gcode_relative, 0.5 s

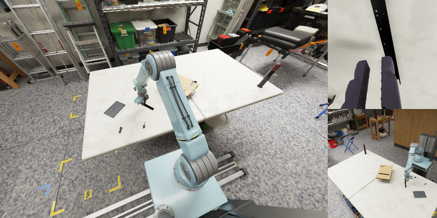R 609 108 50, 1 0 -100, 60 -80 0, 16. Base. Camera 11 159 696, 59 -21 -78, -34 -94 0

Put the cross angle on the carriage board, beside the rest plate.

G91 G1 X0.6 Y0.3 Z-8.1
